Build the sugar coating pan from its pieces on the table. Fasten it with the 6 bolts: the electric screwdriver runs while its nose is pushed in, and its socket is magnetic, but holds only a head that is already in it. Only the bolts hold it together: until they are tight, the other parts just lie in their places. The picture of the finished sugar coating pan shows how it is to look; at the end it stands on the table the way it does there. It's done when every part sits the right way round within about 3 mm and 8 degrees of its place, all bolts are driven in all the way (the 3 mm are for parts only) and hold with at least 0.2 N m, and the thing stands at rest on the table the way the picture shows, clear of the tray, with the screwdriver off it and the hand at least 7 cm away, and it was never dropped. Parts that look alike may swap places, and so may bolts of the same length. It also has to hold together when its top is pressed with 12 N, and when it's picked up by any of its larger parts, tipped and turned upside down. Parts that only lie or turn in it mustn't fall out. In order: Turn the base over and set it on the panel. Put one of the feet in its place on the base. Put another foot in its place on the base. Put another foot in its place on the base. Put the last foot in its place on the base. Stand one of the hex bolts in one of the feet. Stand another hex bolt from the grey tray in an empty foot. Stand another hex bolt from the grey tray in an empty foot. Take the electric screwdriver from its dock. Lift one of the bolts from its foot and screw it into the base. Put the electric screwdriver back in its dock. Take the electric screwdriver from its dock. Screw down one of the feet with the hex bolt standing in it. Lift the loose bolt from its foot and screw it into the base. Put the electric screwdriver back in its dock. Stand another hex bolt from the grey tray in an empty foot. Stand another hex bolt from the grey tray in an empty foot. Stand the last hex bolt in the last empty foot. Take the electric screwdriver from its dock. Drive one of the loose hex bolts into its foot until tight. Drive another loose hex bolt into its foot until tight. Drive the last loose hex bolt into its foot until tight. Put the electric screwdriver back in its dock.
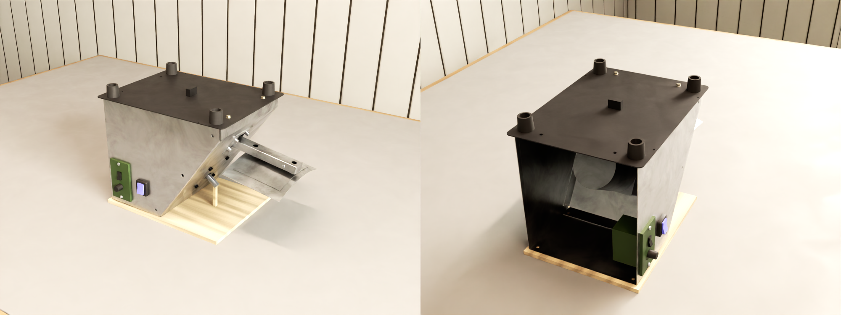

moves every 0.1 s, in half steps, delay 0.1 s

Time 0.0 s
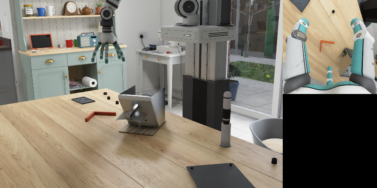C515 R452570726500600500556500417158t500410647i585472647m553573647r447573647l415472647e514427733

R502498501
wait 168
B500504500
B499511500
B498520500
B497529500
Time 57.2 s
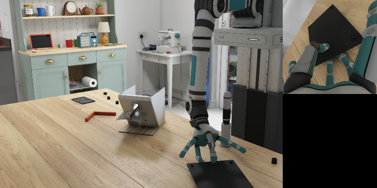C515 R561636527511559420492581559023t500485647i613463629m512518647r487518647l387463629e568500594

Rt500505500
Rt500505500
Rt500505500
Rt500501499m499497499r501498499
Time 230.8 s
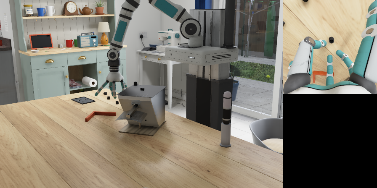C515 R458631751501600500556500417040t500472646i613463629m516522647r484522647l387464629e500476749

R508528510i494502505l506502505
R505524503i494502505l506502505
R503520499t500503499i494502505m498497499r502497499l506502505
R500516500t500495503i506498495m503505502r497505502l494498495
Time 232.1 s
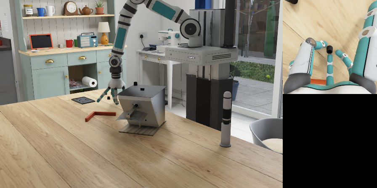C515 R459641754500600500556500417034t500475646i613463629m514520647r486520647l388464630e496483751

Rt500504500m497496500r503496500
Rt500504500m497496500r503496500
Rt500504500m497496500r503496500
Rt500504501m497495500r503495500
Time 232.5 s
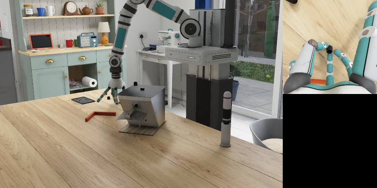C515 R459641754500600500556500417024t500480646i613463629m512516647r488516647l388464630e496483751

Rt500504501m497495500r503495500
Rt500505500m497495500r503495500
Rt500502499m499499499r501498499
Rt500505497i499500501m497496497r503496497l501500501
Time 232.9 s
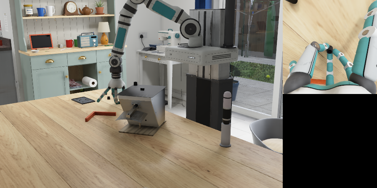C515 R459640754500600500556500417015t500483648i613463629m509512648r491512648l388464630e496483751

Rt500508495i496501503m495494495r505494495l505502505
Rt500510494i493502506m495493495r505493495l506502505
Rl506502505
R502496501t500509495i494502505l506502505
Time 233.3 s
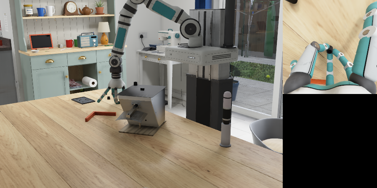C515 R459641754500600500556500417013t500484647i609464632m508511647r492512647l391465633e496483751

R502490501i494502505l506502505
R500480500i494502505l506502505
R500470500i494502504
R499468502
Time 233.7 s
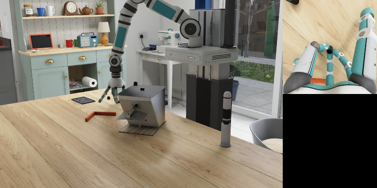C515 R459639754500600500556500417013t500484646i603466638m508511646r492512647l398467638e497481751

R502480501i498501501
R502492501i496501502
Ri495502503
hold
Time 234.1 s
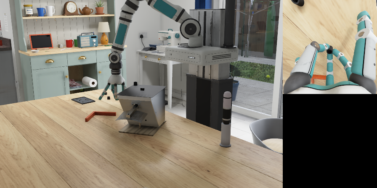C515 R459634754500600500556500417013t500484646i597468641m508511646r492512647l400468640e499478751

Ri496502502
hold
Ri498501501
Ri497501501
hold
Rm495494496
hold
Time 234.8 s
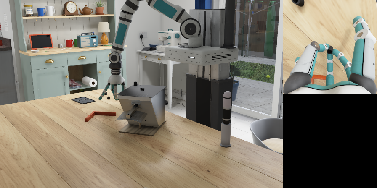C515 R459634754500600500556500417013t500484646i589471645m508511646r492512647l400468640e499478751

hold
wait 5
Rr505493495
hold
hold
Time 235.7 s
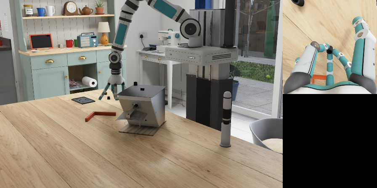C515 R459634754500600500556500417013t500484646i589471645m508512646r491512647l400468640e499478751

hold
hold
Rr505493496
hold
hold
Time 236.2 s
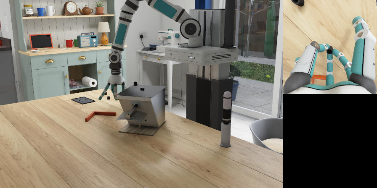C515 R459634754500600500556500417013t500484646i589471645m508512646r491512646l400468640e499478751

Rt500508496
hold
hold
hold
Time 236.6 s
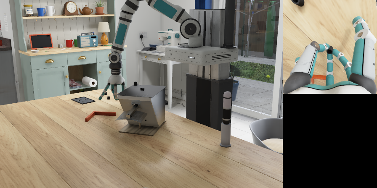C515 R459634754500600500556500417013t500484647i589471645m508512646r491512647l400468640e499478751

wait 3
R501494498
R505476493m496494496
R508454484500498500500
R515438467500494500500
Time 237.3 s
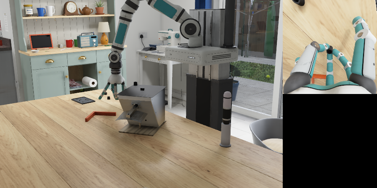C515 R459631753500600500556500417013t500484647i589471645m508511646r491512647l400468640e502474749

R522434450500488500500
R527436436500486500500
R528438430500484500500
R527436431500482500500
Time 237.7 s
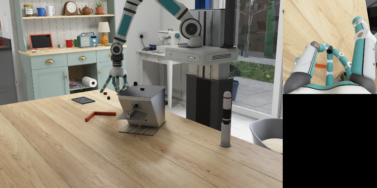C515 R463619743500600500562500421013t500484647i589471645m508511646r492512647l400468640e509466744

R528434434500480500500
R525434435498480499500
R525434432498478499500
R525436432498476499500
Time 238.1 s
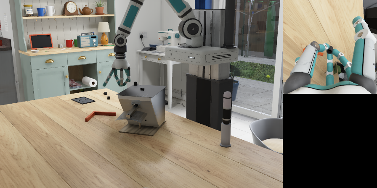C515 R469605728499600500572501431013t500484647i589471645m508511646r492512647l400468640e522456737

R527438431498476499500
R530442428498476499500
R529448425500476500500
R531458422501474498500
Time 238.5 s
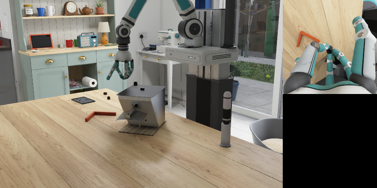C515 R474592713499600500583501445013t500484647i589471645m508511646r492512647l400468640e535450733

R531468419499474497500
R531476415498474499500
R533482413498474499500m496494497
R534490412498474499500
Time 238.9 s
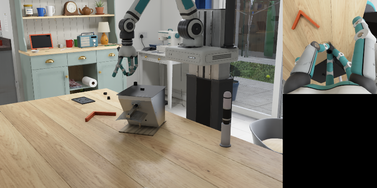C515 R481585695499600501593501462013t500484647i589471645m508511646r492512647l400468640e542448728

R534496412498474499500
R531498412498474499500t500509495
R528498413497474501500
R529498411497476501500
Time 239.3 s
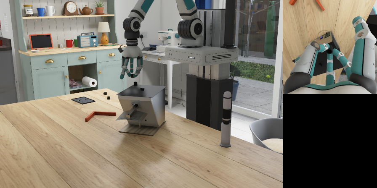C515 R488584675500600501598501481013t500484647i589471645m509511647r492512647l400468640e543449721

R530498409498476499500
R532498410498476499500
R531500412498478499500m495494496
R533500413498480499500
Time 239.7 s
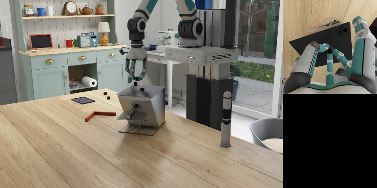C515 R494584655499600501600501500013t500485646i589471645m509511647r492512647l400468640e543452712

R534502414498480499500
R534502414498482499500
R531504415498484499500
R530506417497484501500t500508496
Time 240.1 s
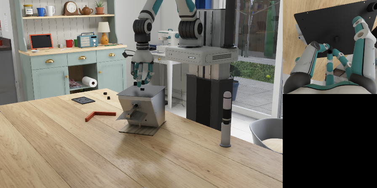C515 R501584635500600501599500514013t500485646i589471645m508511647r492512647l400468640e544457702

R529508425499486502500
R522514447500492500500
R513520470498496499500
R506516487
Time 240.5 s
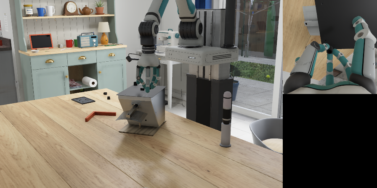C515 R507587619499600501597500524013t500484646i589471645m508511647r492512647l400468640e544463692

R502508497
hold
R502498501
hold
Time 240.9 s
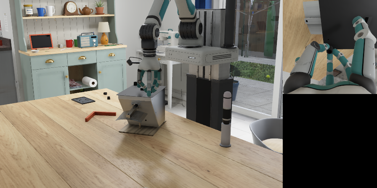C515 R508590617500600500597500525013t500484646i589471645m508511647r492512647l400468640e544465690

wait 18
Rr504492496
hold
R501502503
R501512506m496494496r505493495
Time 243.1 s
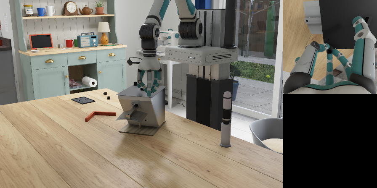C515 R508590617500600500597500525013t500484647i589471645m508511647r491511647l400468640e544465690

R503518507
R501516506
R501510503
R501504503
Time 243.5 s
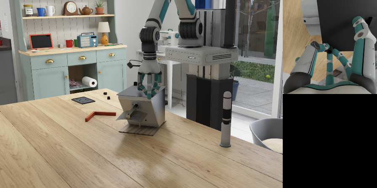C515 R508593617500600500597500525013t500484647i589471645m508511646r491511646l400468640e543466689

Rt500505498m498497498r502496498
Rt500501500m500499500r500499500
Rt500499500m500501500r500501500
Rm500501500r500501500
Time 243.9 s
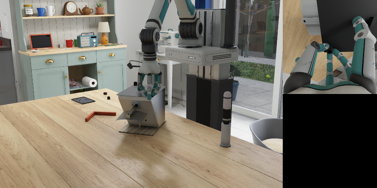C515 R508594617500600500597500525015t500483647i589471645m509512647r491512647l400468640e543466689

Rt500499499m501501499r499501499
hold
Rt500495500m503504500r497504500
Rt500491500i511496494m505507500r495507500l494498495
Rt500493500i513496492l491497493
Rt500497500i516494490l493497494
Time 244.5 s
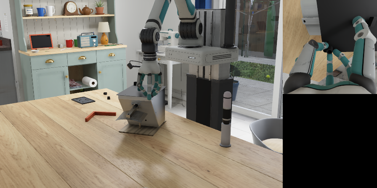C515 R508594617500600500597500525024t500478647i591471644m511515646r488515646l399468640e543466689

Ri515495490m502503501
Ri511496492l495498496
Ri507498494l494498494
hold
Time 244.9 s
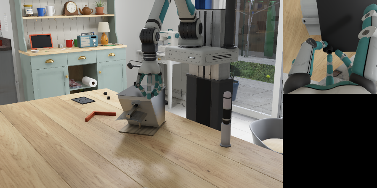C515 R508594617500600500597500525033t500475647i611464631m515520647r485520646l392465633e543466689

hold
hold
hold
Ri502499498l499500500
hold
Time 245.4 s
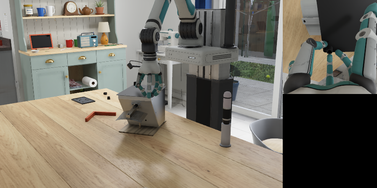C515 R508594617500600500597500525034t500475647i609465633m515520647r485520646l388463629e543466689

hold
Ri504499496
hold
hold
Ri502499498
hold
hold
Ri504499496
hold
hold
Ri502499498
hold
hold
Ri504499496
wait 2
Ri503499498
hold
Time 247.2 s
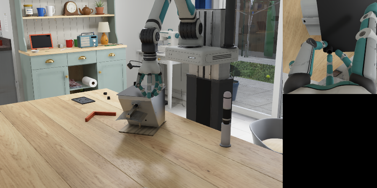C515 R508594617500600500597500525034t500475647i609464632m515520647r485520646l387463629e543466689

Ri504499496
Ri502499498
hold
hold
R501494503t500499500m501501500r499501500
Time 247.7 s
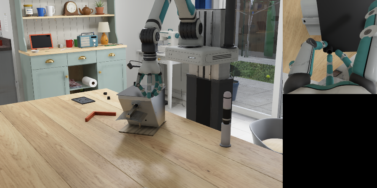C515 R508594617500600500597500525034t500475647i613463629m515520647r485520646l387463629e543466689

R499474502
R498454506r499502501
R490450529500504500500t500496500m502504500r498504501
R481460557500510500500t500496500r498504500
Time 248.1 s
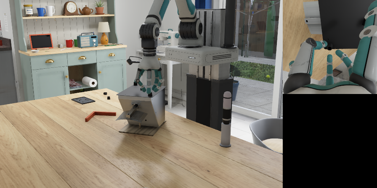C515 R508588618500600500597500524036t500474647i613463629m516521647r484521647l387463629e544464691

R470478576500514500500m502503500
R465494587500516500500
R461500592500520500500
R460498594500522500500
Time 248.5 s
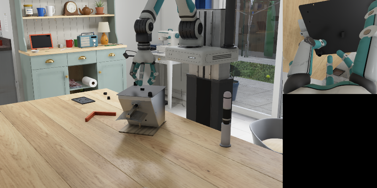C515 R501584635500600500599500513044t500470647i613463629m517524647r483524646l387463629e544458701

R459496596502524501500
R459498596502526501500
R459500596502526501500
R459498596500528500500
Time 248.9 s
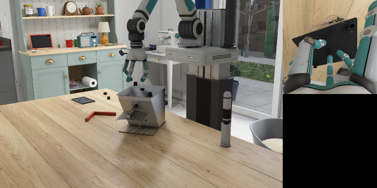C515 R492584655500600500600500495044t500470647i613463629m518524647r483524646l387463629e542453711

R462498595500530500500
R463496593502530501500
R463498593502530501500
R462500595502532501500
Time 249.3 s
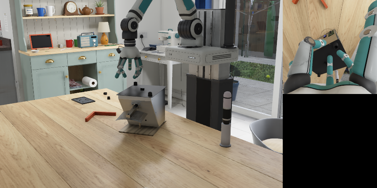C515 R483584675500600500596500473044t500470647i613463629m518524647r483524646l387463629e541450720

R461502597502534501500
R462504598500534500500
R464510599500532500500
R462518598502534501500
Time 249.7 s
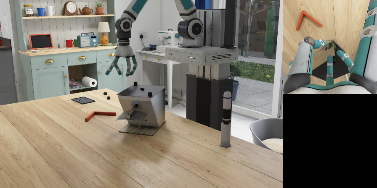C515 R475585695500600499586500449044t500470647i613463629m518524647r483524646l387463629e539449727

R462524595503534499500
R462528591503534499500
R465532587502534501500
R466538586502532501500
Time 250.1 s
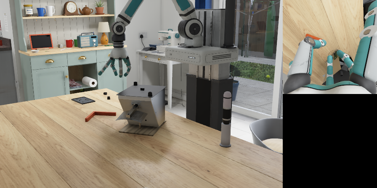C515 R467591715500600500570500429044t500470647i613463629m518524647r483524646l387463629e532451733

R467542587502532501500
R466542586502532501500
R466542586502532501500
R466542586501530503500
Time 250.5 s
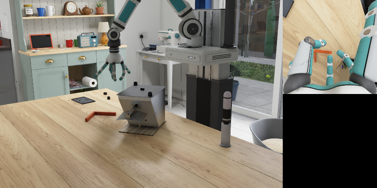C515 R459600734501600500551500414044t500470647i613463629m518524647r483524646l387463629e522456739

R467542587501528503500
R467542587502528501500
R465544583502526501500
R464546582500524500500
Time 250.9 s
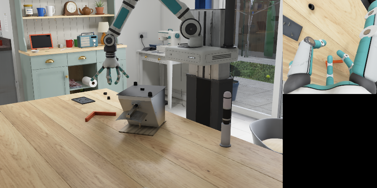C515 R452609752500600500532500405044t500470647i613463629m518524647r483524646l387463629e512463747

R467546584500524500500
R469544585502522501500
R470540583502518501500
R471538577502516501500
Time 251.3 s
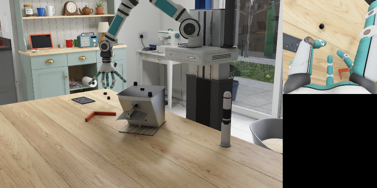C515 R444620770501600500515500401044t500470647i613463629m518524647r483524646l387463629e503473757

R479534556502512501500
R487530533502508501500
R495518514
R501506506
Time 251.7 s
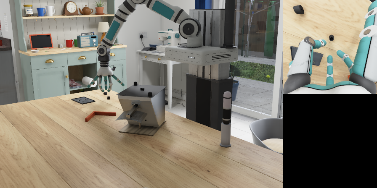C515 R439627781501600500507500400044t500470647i613463629m518524647r483524646l387463629e498482764

R503500499
hold
hold
hold
hold
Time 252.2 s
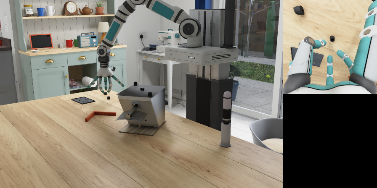C515 R439628781501600501507501400044t500470647i613463629m518524647r483524646l387463629e498483764

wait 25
R508506503t500504500m498497500r502497500
R515522506499500502500t500503499m499498499r501499500
R520532506t500506498i497501502m497495498r502496499l502501502
R518532505t500509496i494502505m495493497r504494497l506502505
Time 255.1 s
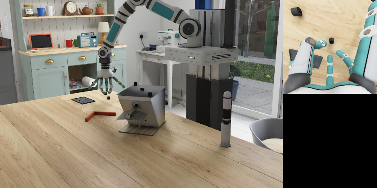C515 R441631782500600500507500400039t500473646i613463629m516523646r484523646l387463629e497484765

R515528503i494502505r504494497l507502506
R509524501i494502505l506502505
R503520502i494502505m498497499r502497499l506502505
R502516501t500493504i506498495m503504503r498503503l494498495
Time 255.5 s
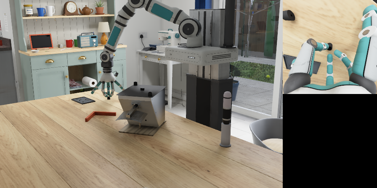C515 R443637783500600500507500400024t500481643i606465635m512516644r487517644l394466635e495488767

R503512499r497504503
R501508498m503505502
hold
R503500499t500499500
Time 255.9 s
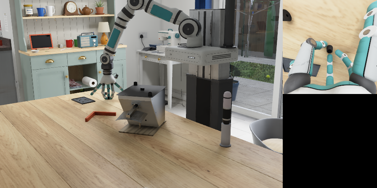C515 R443640783500600500507500400034t500475647i612463630m515520647r485520646l388464630e494491767

Rt500502500m499499500r501499500
Rt500506500m498496500r503496500
Rt500505500
Rt500505500m497496500r503496500
Rt500505500m497496500r503496500
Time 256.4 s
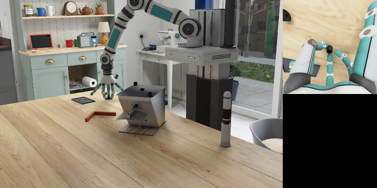C515 R443641783500600500507500400028t500479647i612463630m514518646r487518647l388464630e494491767

Rt500505500m497496500r503496500
Rt500505500m497496500r503496500
Rt500506500m497496500r503496500
Rt500506500m497496500r503496500
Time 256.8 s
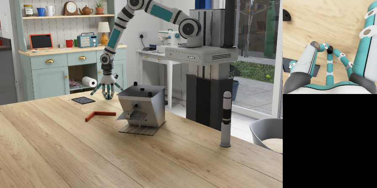C515 R443641783500600500507500400018t500484647i612463630m510514647r490514647l388464630e494491767

Rt500502499m499498499r501498499
Rt500505496i498501502m497496497r503496497l501500501
Rt500508494i494502505m495494495r505493495l504501504
Rt500510494m495494495l507502506
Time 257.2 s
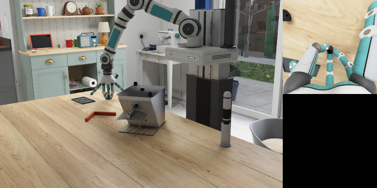C515 R443640783500600500507500400015t500485648i612463630m510513647r490513647l388464630e494491767

Rt500509495i494502505l507502506
R502496501i494502505l506502505
R502490501i494502505l506502505
R502482501i494502504m496494497l506502504
